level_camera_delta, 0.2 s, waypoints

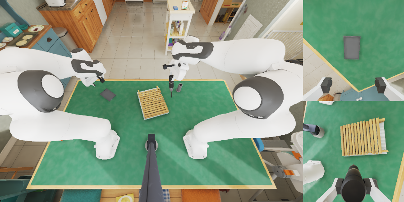R 156 584 546, -33 89 -30, -20 24 95, 36. L -451 657 572, 0 100 0, -57 0 -82, 80. Head 0 60. Camera 1656, 0 87 50, 100 0 0

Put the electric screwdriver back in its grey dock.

R577465557518541501490 L500500500 E496503
